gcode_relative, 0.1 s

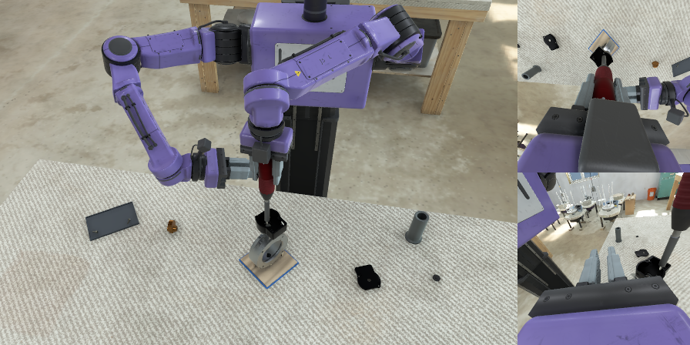R 422 -125 279, -25 95 -20, 97 26 0, 18. L 531 -79 376, -1 -1 -100, -17 -99 1, 35. Camera 1136 -5 1008, -69 -10 -72, -12 99 -3

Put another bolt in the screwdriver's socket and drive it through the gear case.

T2 G91 G1 X-0.1 Y0.1 Z-4.6 A0.0 B0.0 C0.0 S0.3
